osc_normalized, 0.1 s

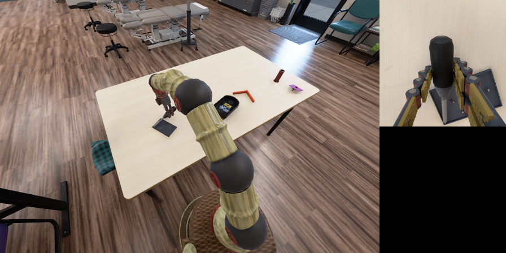R 720 242 59, 7 -12 -99, -86 -51 0, 36. Base. Camera 52 184 793, 58 -8 -81, -13 -99 0

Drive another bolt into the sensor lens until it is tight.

[-0.004, 0.005, -0.003, 0.000, 0.000, 0.000, 1.00, 0.000, 0.000, 0.000]
